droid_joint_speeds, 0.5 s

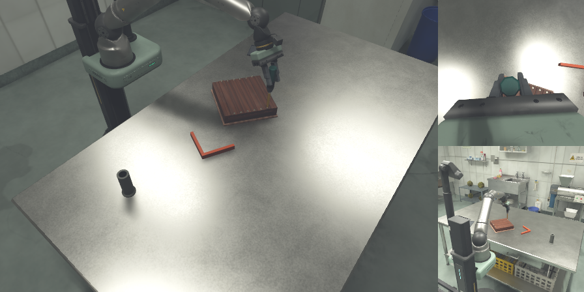R joints -25 47 -14 60 -6 48 35, 776 178 194, 49 -11 -87, -24 -97 -1, 28. Torso joints 429. Base. Camera 1251 -703 933, -42 51 -75, 76 64 0

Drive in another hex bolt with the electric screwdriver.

[0.02, 0.04, 0.01, -0.07, 0.01, 0.03, -0.01, 1.00, 0.000, 0.000, 0.000, 0.000]
